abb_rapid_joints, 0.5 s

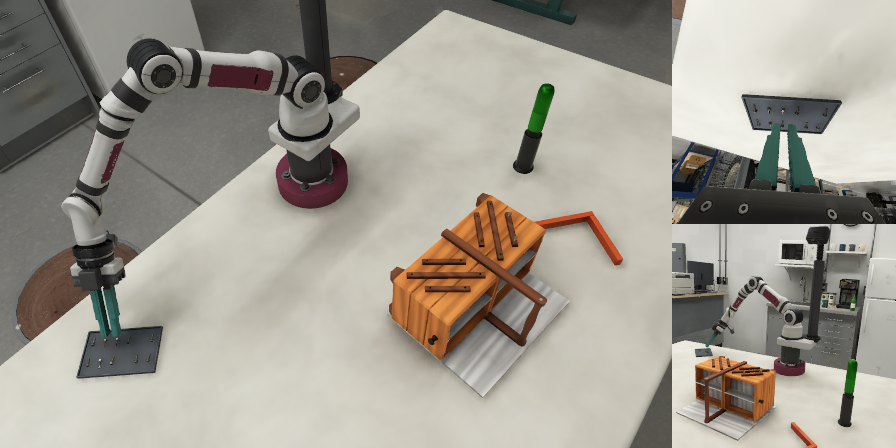R joints 104 54 86 48 39 -113, -24 -551 48, 37 -42 -83, 76 65 0, 10. Camera 645 -603 921, -44 45 -78, 77 64 -6
MoveAbsJ [104.1,53.7,86.1,48.3,38.6,-112.8], vmax, fine, tool0;
g_MoveTo 10.0;

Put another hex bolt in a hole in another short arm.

MoveAbsJ [104.3,54.5,85.9,49.0,37.7,-113.7], vmax, fine, tool0;
